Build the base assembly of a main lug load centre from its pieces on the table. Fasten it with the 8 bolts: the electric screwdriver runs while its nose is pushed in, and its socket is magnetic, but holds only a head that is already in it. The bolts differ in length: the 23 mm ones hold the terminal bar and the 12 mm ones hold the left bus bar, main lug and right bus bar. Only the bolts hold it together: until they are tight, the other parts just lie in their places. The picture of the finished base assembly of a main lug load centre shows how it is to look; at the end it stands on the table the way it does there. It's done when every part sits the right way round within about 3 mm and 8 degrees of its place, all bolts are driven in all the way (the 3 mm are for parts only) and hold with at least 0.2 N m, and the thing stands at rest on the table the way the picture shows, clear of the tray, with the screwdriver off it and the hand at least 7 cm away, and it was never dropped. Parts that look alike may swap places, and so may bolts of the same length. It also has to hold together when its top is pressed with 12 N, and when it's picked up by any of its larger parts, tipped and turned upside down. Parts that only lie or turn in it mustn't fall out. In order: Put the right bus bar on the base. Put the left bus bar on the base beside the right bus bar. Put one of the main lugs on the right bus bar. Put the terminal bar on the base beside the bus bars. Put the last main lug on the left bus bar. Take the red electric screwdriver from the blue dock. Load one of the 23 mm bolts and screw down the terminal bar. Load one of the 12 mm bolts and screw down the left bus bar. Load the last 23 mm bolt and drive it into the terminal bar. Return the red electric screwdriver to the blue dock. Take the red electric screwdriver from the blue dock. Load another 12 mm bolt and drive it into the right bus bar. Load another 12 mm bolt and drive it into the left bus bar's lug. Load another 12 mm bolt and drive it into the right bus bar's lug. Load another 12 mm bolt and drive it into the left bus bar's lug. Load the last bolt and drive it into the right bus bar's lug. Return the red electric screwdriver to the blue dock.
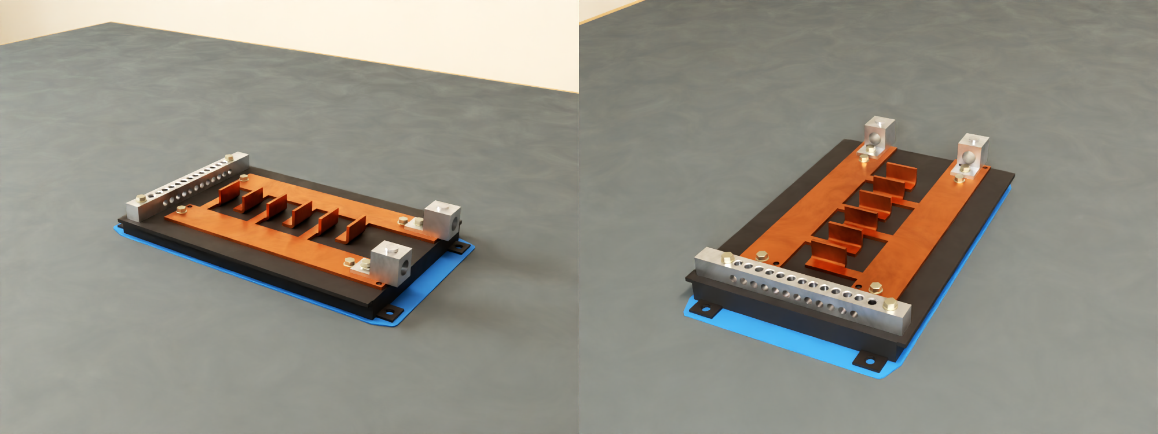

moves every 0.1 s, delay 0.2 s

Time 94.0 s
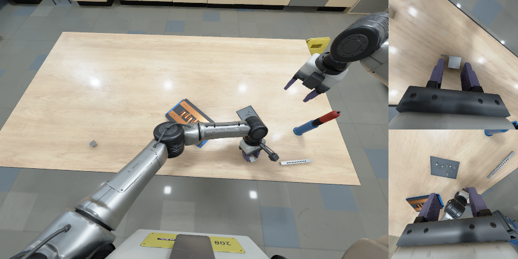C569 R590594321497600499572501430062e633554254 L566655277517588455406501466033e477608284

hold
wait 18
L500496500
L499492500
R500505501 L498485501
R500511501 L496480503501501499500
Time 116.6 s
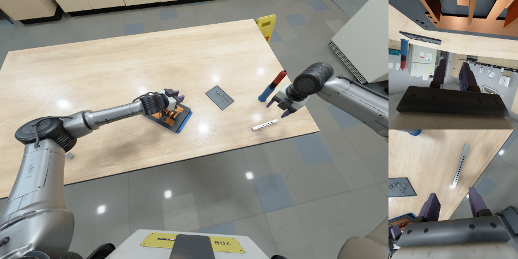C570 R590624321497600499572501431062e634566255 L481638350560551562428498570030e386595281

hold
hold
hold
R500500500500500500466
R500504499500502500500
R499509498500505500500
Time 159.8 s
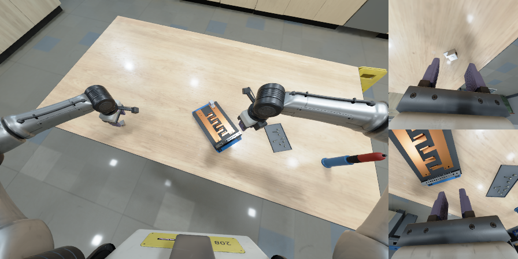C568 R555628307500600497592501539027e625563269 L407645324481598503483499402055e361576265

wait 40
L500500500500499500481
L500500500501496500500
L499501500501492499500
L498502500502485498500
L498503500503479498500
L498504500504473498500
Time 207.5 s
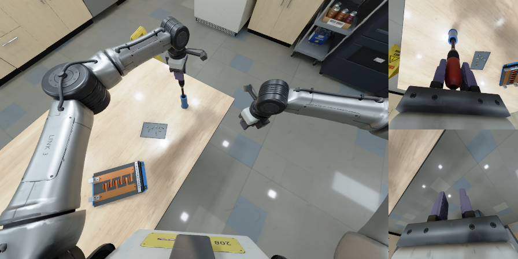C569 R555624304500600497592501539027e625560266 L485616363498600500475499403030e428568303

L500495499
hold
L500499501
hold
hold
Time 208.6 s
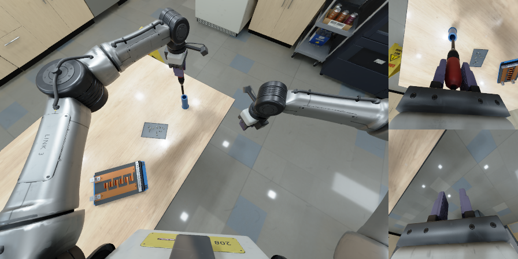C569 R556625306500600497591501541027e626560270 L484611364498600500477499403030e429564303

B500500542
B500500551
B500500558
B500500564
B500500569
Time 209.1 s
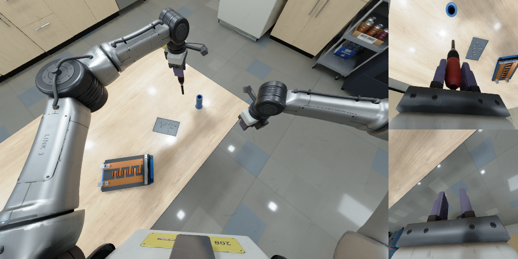C569 R551626303500600497591501541027e623561264 L480612360498600500477499403030e427566300

B500500575
B500500578
B500500581
B500500582
B500500583
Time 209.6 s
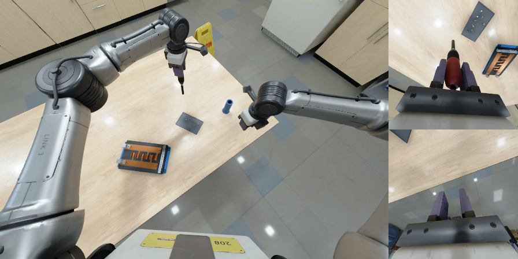C569 R550625306500600497591501542027e623560267 L477610362498600500479500402030e426564302

B500500582
B501500580
B501500578
B500501573
B500500568
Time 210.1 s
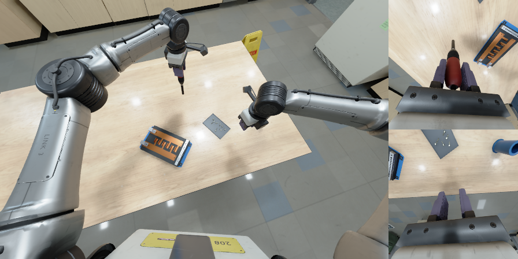C570 R557625303500600497591501541027e630561263 L486611361498600500478500403030e434565301

B500500562
B500500556
B500500549
B500500540
B500500531
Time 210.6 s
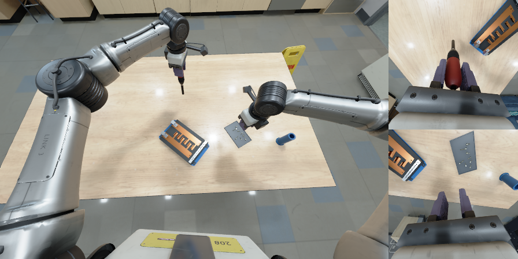C568 R556624305500600497592501539027e626560268 L486610364498600500476499403030e429564304

B500500522
B500500513
hold
hold
hold
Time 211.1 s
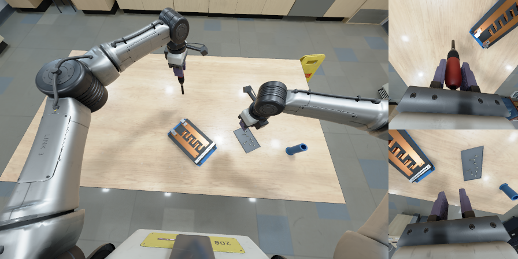C569 R550624304500600497592501540027e620559267 L479609363498600500476499403030e423563302

hold
hold
hold
hold
hold
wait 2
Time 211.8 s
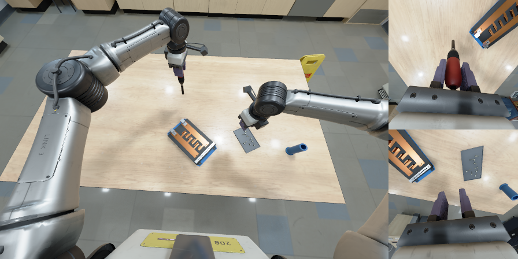C569 R550624304500600497592501540027e620559267 L479609363498600500476499403030e423563302

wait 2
R500500500500500500486
R502503501500498500500 L502500498500499500500
R505507502499495499500 L506502494500498500500
R510515503498491497500 L513505487500496500500
R516524505497485496500 L520507480500494500500
R522532506496480496500 L526509473500492500500
R528537508495477496500 L530511468500490500500
R528537508495477495500 L533513465500489500500
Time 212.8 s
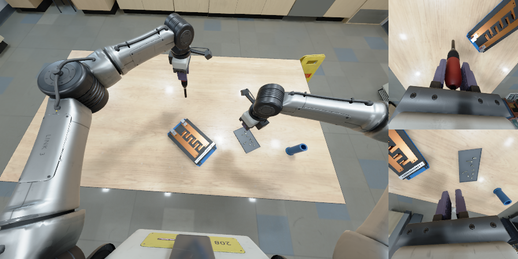C569 R554630306504600495585499552013e620561267 L484611358498600500482500402030e423564302

R524533507495479496500e497509503 L535513464500489500500e512505501
R517525506496483497500 L533513467500490500500
R513516504497489498500 L528511471500491500500
R507509502498494499500 L521508477499493500500
L513504484499496500500
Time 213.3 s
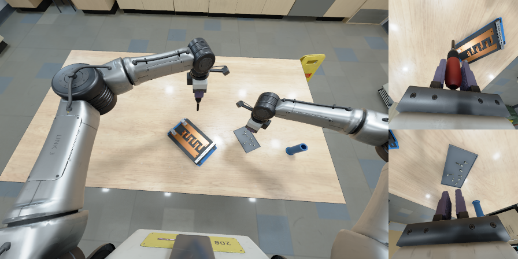C569 R566647310514598489560500580013e620567268 L501618340498600500501500400030e428567302

R500500501 L507501492500498500500
hold
hold
L500499500
R500500500
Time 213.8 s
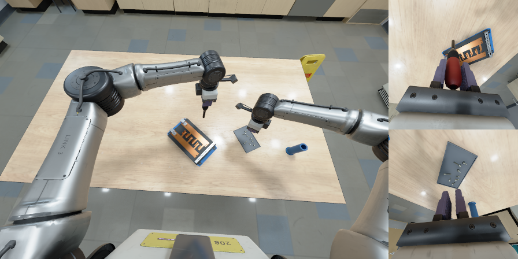C569 R568650310516598488555501583013e620568268 L508621332498600499509500400030e432569303

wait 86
R500502500500498501500
R500505501500495502500 L500499500500500499500
R499511502500489505500
R498517503499483508500
R498522503500477511500
R498526504501472513500
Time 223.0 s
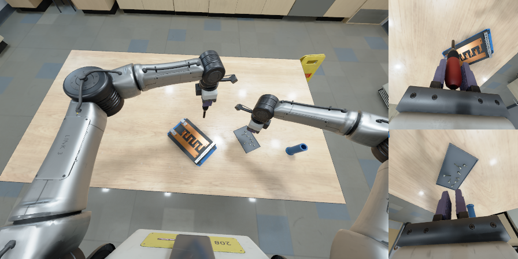C569 R568652311513599489548503588013e620570268 L508621332499600499508499400030e431569303

R498529504502469514500
R498531504503469513500e500516497
R498530504504473512500
R498526504504479509500 L500499501
R499520502504485506500
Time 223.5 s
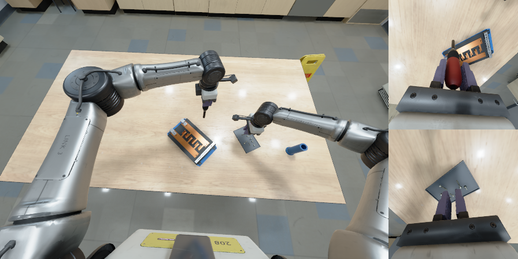C569 R565666313495600493498507600013e621578265 L508621332499600499509499400030e431569303

R499513501502492504500
R500508500501497502500
hold
hold
R500499500500500500500
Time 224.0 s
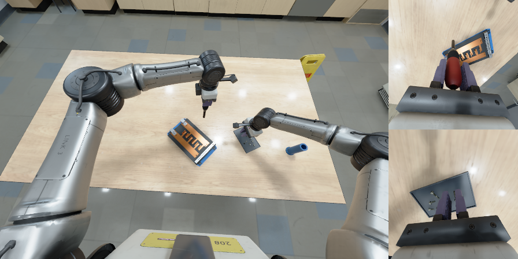C569 R564676313486599495474501597013e620584265 L508621332499600499509499400030e431569303

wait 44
R500501501
R500503501
R499505500500499500500
R499507499
R500509500 L499499500
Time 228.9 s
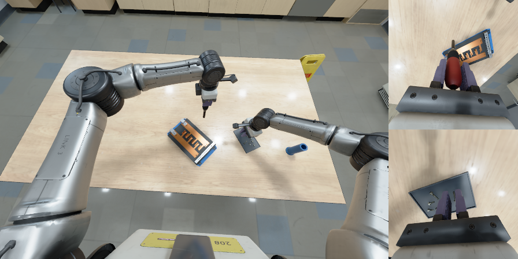C569 R564676313486599495474501596013e620584265 L508621332499600499509499400030e431569303

R500510500
R500509500
R500507500
R501504501
hold
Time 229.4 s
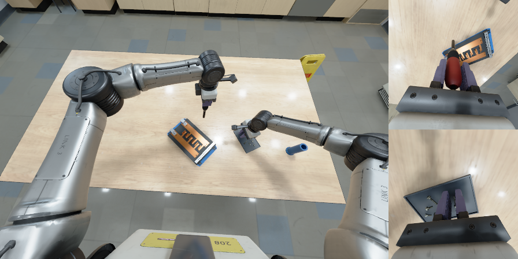C569 R564681313486599495473501596013e619587265 L508621332499600499509499400030e431569303

R500500500
R499500500500499500487
hold
R500500501500500500500
hold
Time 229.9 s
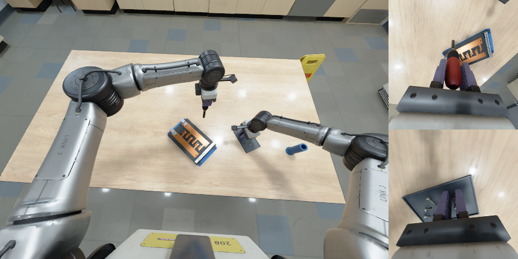C569 R564682313486599495472501596013e619588265 L508621332499600499509499400030e431569303

hold
R500500500
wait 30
R500499500
R500497500
R499494501501499500500e500493502
R494491503505497498500
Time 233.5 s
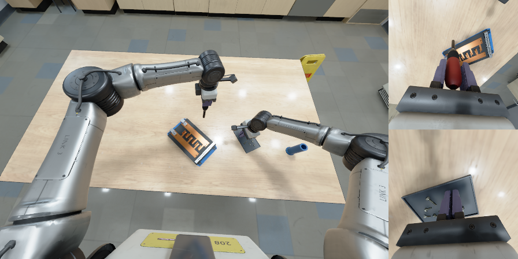C569 R564682313486599495472501596003e619588265 L508621332499600499509499400030e431569303

R486489505509495496500
R477490507514492492500
R469493510520488489500
R461496512525485485500
R456497513527483482500
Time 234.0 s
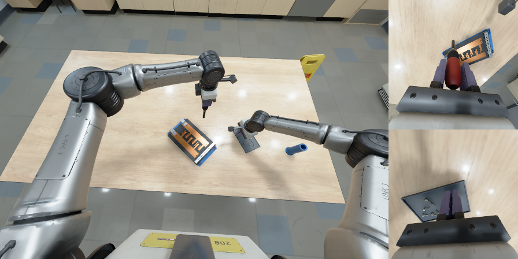C569 R559678315492599507465491593003e617584268 L508621332499600499509499400030e431570303

R454496514527483479500
R454494515527484476500
R454493515525486474500
R454493514524487473500
R453492513523488471500
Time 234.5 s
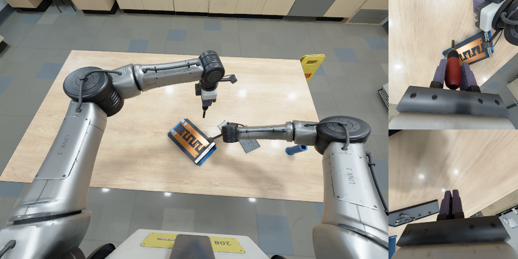C569 R536675322516584552433470568003e598590281 L508621332499600499509499400030e431570303

R456492512521491470500e424512516
R460494511518494473500
R466495509515496477500
R477496505510498483500
R486497503506499490500
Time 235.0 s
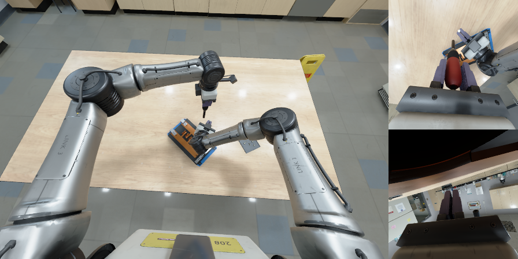C569 R513671329535542583411489543003e561597290 L508621332499600499509499400030e431570303

R494498502
hold
R500500500500500499500
hold
hold
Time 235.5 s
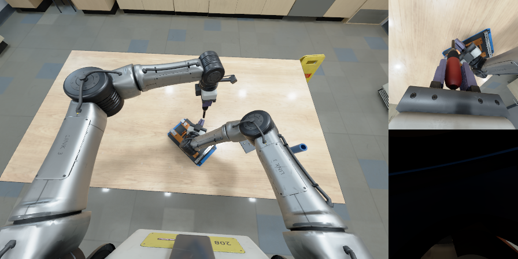C569 R505670331539527588409500541003e549600290 L508621332499600499509499400030e431570303

hold
hold
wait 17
R501499501
R502499502
R502498502499500501500
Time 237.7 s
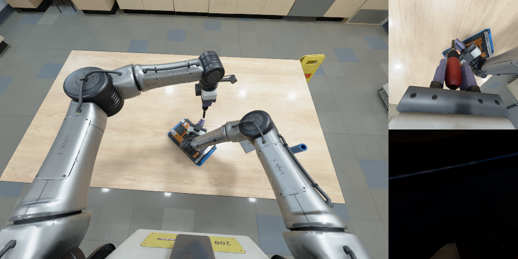C569 R505670331540527588409501541003e549600290 L508621332499600499509499400030e431570303

R502497502
R502496502
R501495502
hold
R500498501
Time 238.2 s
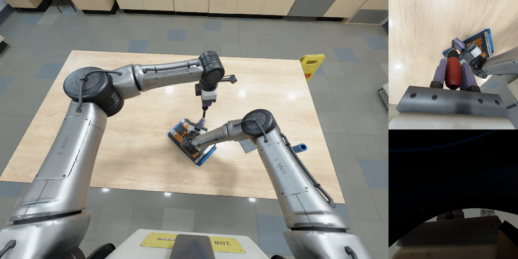C569 R506669332539528588409500541003e551599290 L508621332499600499509499400030e431570303

hold
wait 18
R501499501
R501499503
R502499504
R501499504
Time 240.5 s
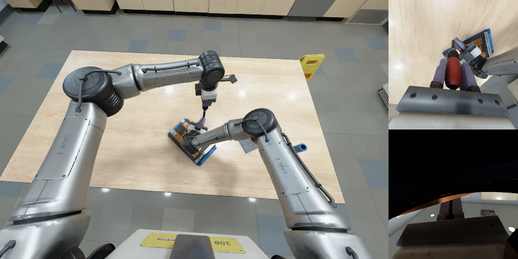C569 R507668332539528588409500541003e551598291 L508621332499600500509500400030e431569303

R501499503
R500499502
R500499501
R500499499
R500500498 L500501499498497501500
L500501499499493501500
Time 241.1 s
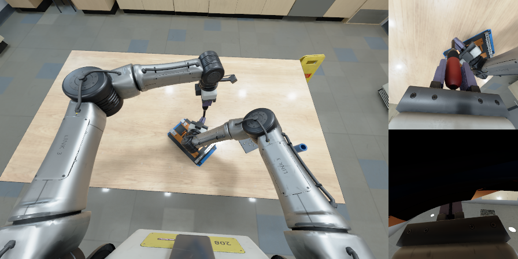C569 R507668333539528588409500541003e551598291 L508621332499600501509501400030e431569303

R500499499 L500501499499489500500
L500500500499486500500
L500500500500484500500
L500500500500484500500e501498500
L500500500500484500500
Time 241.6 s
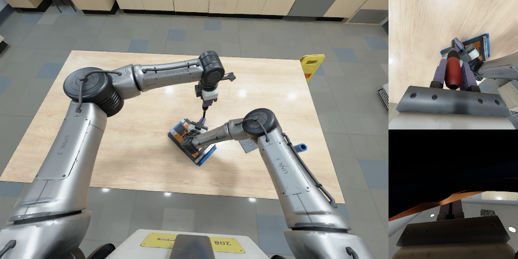C569 R507668332539528588409500541003e551598291 L508621332499600499523500403030e431570303

L500500500499484500500
L500500500499484500500
L500498500500484500500
L500498501500484500500
L500499501500484500500
